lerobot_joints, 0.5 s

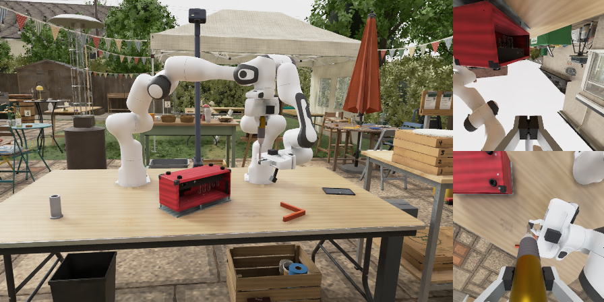R joints 38 38 37 63 -21 86 -146, 408 265 1136, -3 -2 -100, -59 80 0, 34. L joints 4 4 -24 163 89 89 13, 402 273 953, 35 -94 -5, 94 35 0, 2. Camera 1767 -82 1281, -97 14 -19, 13 99 2
{"right_j1.pos": 37.7, "right_j2.pos": 38.0, "right_j3.pos": 37.0, "right_j4.pos": 63.4, "right_j5.pos": -21.1, "right_j6.pos": 86.4, "right_j7.pos": -146.0, "right_grip.pos": 42, "left_j1.pos": 4.0, "left_j2.pos": 3.6, "left_j3.pos": -24.4, "left_j4.pos": 163.4, "left_j5.pos": 89.3, "left_j6.pos": 88.6, "left_j7.pos": 13.5, "left_grip.pos": 3}

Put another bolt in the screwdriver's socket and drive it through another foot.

{"right_j1.pos": 37.1, "right_j2.pos": 37.8, "right_j3.pos": 37.0, "right_j4.pos": 65.3, "right_j5.pos": -21.0, "right_j6.pos": 84.9, "right_j7.pos": -145.9, "right_grip.pos": 30, "left_j1.pos": 4.0, "left_j2.pos": 3.4, "left_j3.pos": -24.4, "left_j4.pos": 163.5, "left_j5.pos": 89.3, "left_j6.pos": 88.6, "left_j7.pos": 13.5, "left_grip.pos": 6}
